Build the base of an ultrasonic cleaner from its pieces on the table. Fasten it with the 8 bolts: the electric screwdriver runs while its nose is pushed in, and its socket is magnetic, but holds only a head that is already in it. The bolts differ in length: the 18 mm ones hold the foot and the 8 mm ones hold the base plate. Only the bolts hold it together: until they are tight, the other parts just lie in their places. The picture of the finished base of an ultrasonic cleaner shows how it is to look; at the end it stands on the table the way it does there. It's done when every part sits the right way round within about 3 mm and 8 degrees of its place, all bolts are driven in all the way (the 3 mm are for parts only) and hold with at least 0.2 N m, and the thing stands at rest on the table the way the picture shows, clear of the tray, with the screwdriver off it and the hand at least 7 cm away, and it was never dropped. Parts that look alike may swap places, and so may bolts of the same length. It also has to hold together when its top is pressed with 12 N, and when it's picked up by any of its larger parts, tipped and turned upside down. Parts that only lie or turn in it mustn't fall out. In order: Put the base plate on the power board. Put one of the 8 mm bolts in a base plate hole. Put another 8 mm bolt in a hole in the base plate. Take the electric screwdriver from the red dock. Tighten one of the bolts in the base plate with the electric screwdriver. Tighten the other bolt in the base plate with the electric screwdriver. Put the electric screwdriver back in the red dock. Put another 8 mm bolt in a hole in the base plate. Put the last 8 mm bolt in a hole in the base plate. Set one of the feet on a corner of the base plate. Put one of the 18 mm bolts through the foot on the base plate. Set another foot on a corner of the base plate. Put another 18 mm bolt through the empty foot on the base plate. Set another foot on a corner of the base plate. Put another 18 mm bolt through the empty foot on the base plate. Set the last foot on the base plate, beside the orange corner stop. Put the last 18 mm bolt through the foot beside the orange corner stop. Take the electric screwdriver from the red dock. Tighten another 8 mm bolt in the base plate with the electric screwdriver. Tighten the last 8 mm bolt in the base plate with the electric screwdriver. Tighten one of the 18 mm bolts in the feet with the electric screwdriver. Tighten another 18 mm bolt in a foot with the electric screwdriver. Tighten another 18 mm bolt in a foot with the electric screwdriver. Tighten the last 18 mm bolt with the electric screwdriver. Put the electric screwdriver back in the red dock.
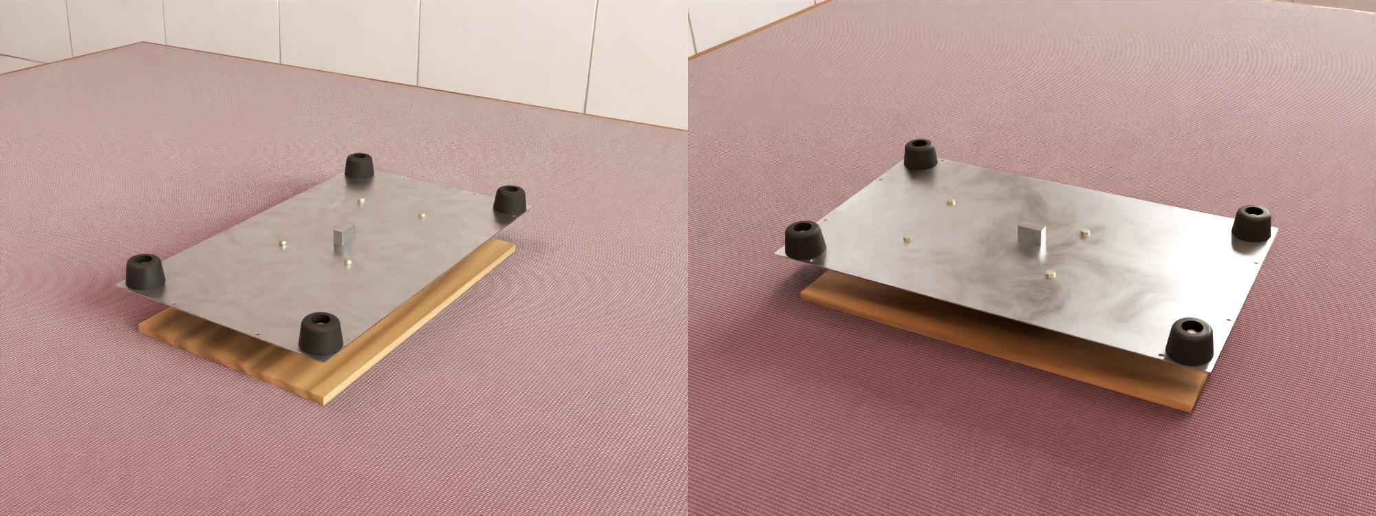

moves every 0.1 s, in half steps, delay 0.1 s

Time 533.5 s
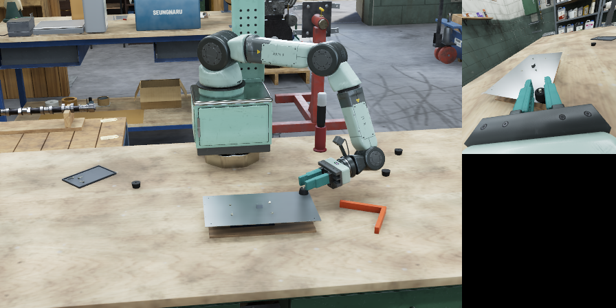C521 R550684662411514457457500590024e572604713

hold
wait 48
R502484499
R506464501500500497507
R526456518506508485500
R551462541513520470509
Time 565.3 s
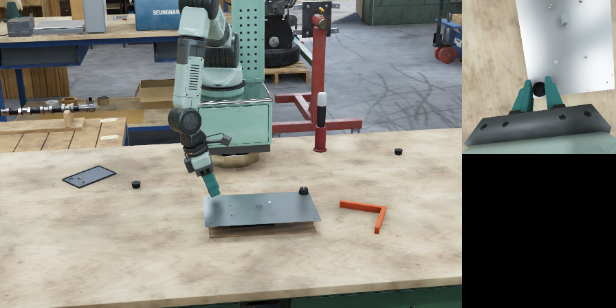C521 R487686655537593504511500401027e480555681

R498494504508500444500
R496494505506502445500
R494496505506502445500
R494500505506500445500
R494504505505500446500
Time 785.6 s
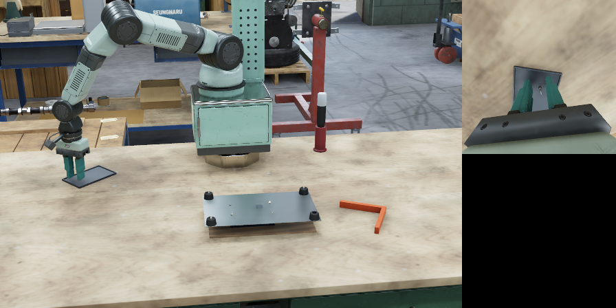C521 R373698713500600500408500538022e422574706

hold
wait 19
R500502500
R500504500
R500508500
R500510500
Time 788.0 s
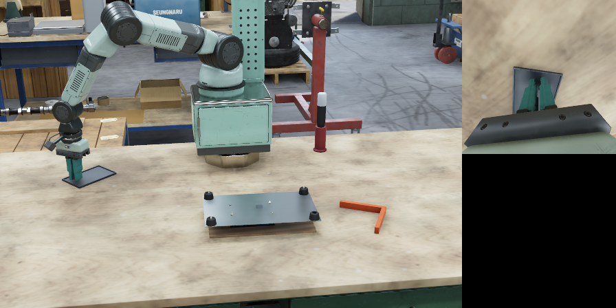C521 R373699713500600500408500539010e422574706

R500508500
R500506500
R500504500
R500504500
R500502500
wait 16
R500500500
R500498500
hold
R500498500500500500497
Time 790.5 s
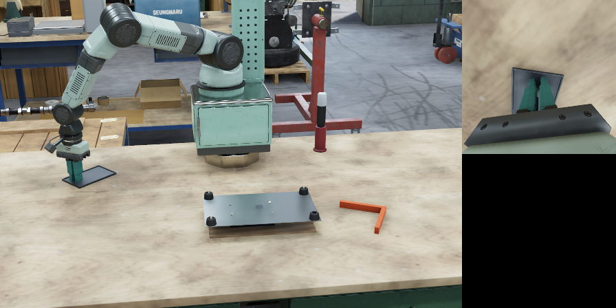C521 R373700713500600500408500539010e421575706

hold
hold
hold
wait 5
Re508504487
hold
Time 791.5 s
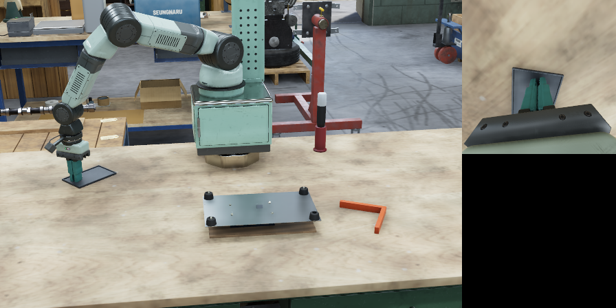C521 R373700713500600500408500539006e422576705

hold
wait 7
R500500500500500500504
hold
hold
hold
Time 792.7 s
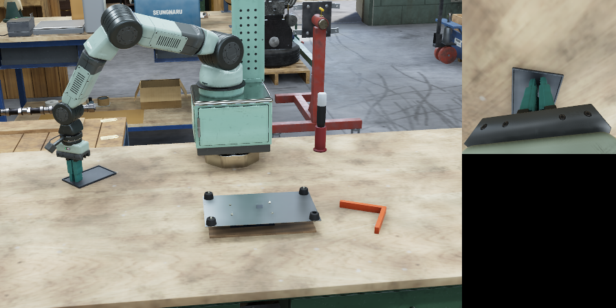C521 R373700713500600500408500539010e422576705

R500498500
R500492500
R500490500
R500492500
R500494500500500500514
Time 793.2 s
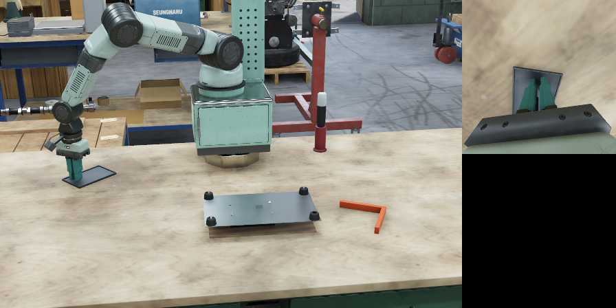C521 R373699713500600500408500539010e422575705

hold
hold
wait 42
R500500500500500500486
R500500500500506500500
R499502498500514500500
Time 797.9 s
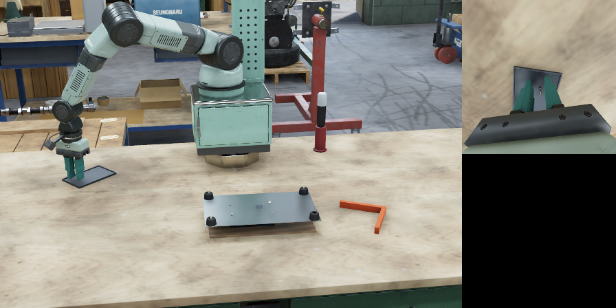C521 R373698713500600500408500540024e423574705

R499504498499512498500
R498506501
R498508501
R500510500
R500508500
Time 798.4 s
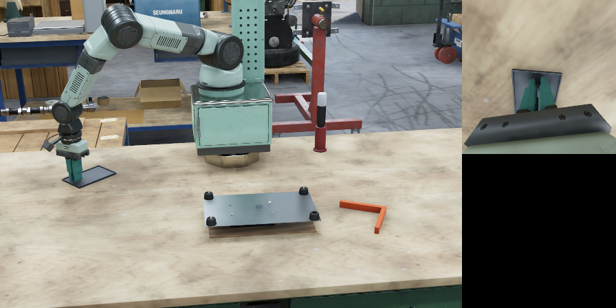C521 R373700713500600499411501545010e422576705

R500506500
hold
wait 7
Re506506491
hold
hold
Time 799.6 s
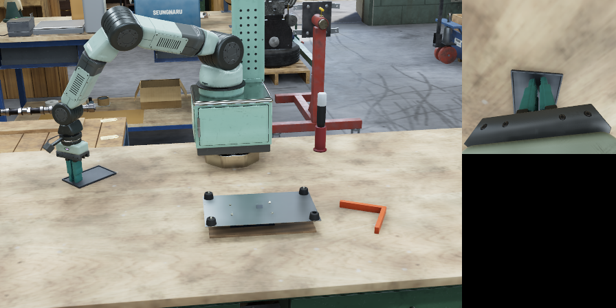C521 R373701713500600499411500545010e422577704

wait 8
R500500500
R500498500
hold
R500500500500500500497
R500500500
hold
hold
hold
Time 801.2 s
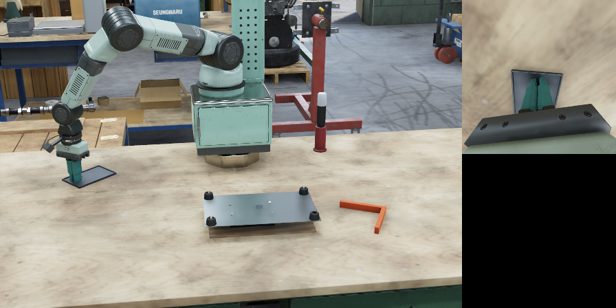C521 R373700713500600499411501545006e422577703

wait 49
R500492500500500500497
R500472500
R515456494497496502500
R542452483492486503505
R567456469488478504500
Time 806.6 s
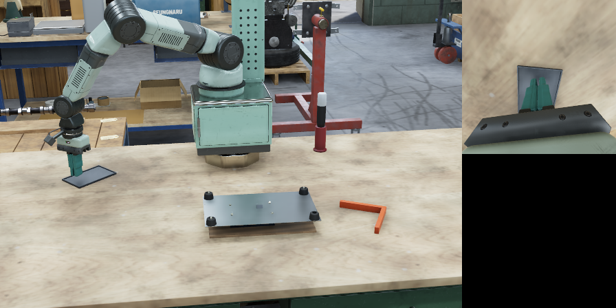C521 R376694712499600497410500543005e425572704

R580460460486474505500
R584464452484472505500
R583466445482472503500
R579470435482470503500
R572474426481472502500
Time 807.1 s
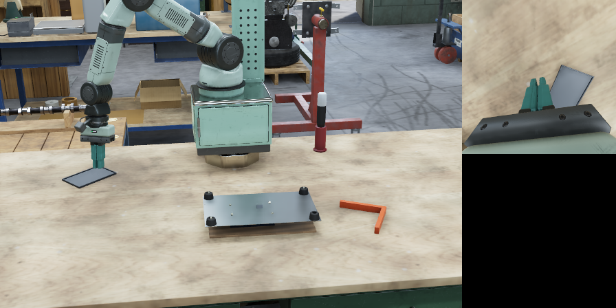C521 R397683699496598483402500518005e431552713

R569476418480472500500
R566478418482470499500
R568480421482468499500
R577480432479468498500
R581476441478468497500e460508560
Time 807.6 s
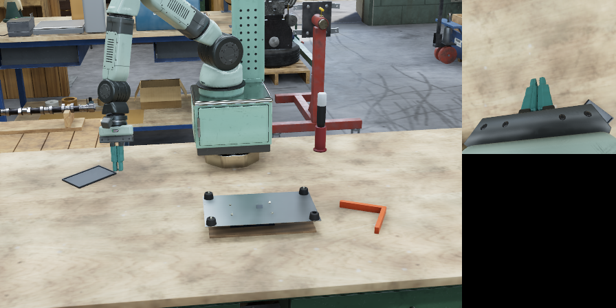C521 R419677675505593464401500487005e430546724

R584472439478466494500
R585476441478466491500e472520526
R589482448478466491500
R592482453478464491500
R595484456479464488500
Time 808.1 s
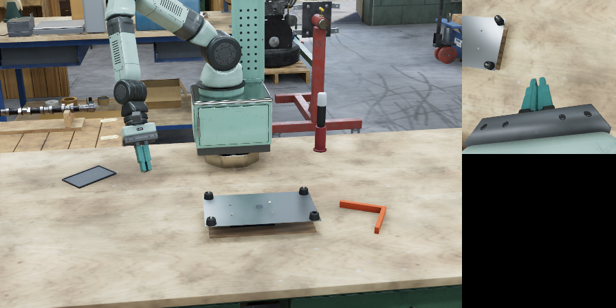C521 R440671661522584451409500458005e423551732

R595488463480466487500e491526474
R596488468482466486500e496524468
R598488474484466485500
R600488480484464485500
R601488484486468485500
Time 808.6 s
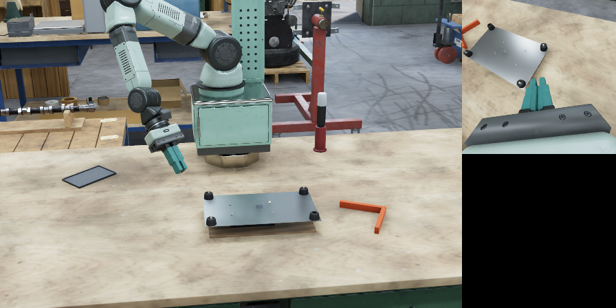C521 R467668652549571449428500431005e420558726

R601492491489472486500
R600498497490476487500
R598500501490476487500
R596498500493478488500
R598496501493478488500
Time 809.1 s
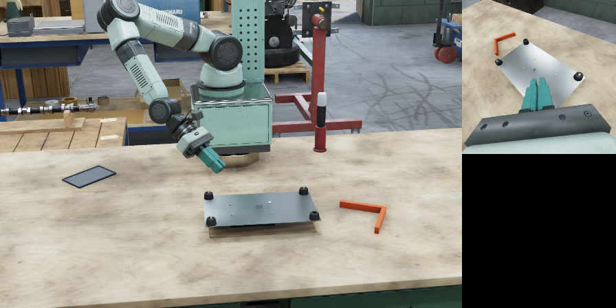C521 R497666650570558459449500414005e419571713

R596498495492476486500
R592502483494472485500
R590504473494470482500
R589506468494470482500
R589508465496470481500
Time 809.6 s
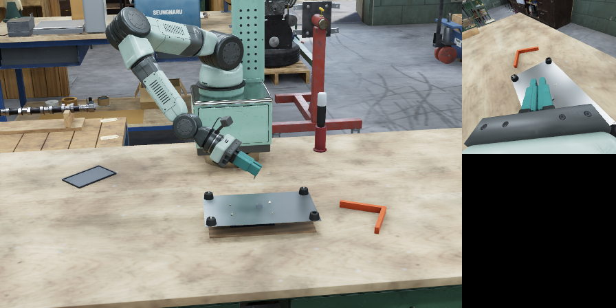C521 R520666645585546474471500404005e427577697

R588510464496470481500
R585512463497470480500
R583514460497470480500
R574520462500472483500
R559528468500478487500
